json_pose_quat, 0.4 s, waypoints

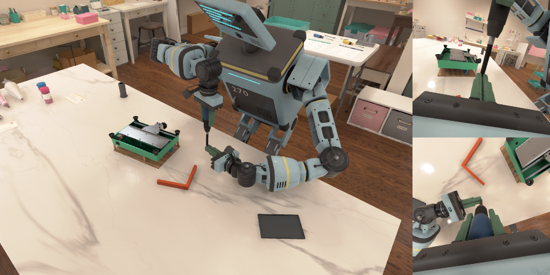R 454 31 243, 1 0 -100, -17 -99 0, 34. L 457 41 111, -14 -99 -3, -99 14 0, 2. Base. Camera 1126 597 827, -61 -52 -60, -65 76 1
{"right": {"position": [0.454, 0.031, 0.243], "rotation": [0.001, -0.996, 0.086, -0.007], "gripper": 0.034}, "left": {"position": [0.457, 0.041, 0.111], "rotation": [0.526, 0.468, -0.542, 0.458], "gripper": 0.002}, "base": [0.000, 0.000, 0.000]}

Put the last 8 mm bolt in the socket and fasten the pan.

{"right": {"position": [0.454, 0.031, 0.245], "rotation": [0.002, -0.996, 0.086, -0.009], "gripper": 0.000}, "left": {"position": [0.458, 0.044, 0.114], "rotation": [0.495, 0.495, -0.567, 0.433], "gripper": 0.000}}
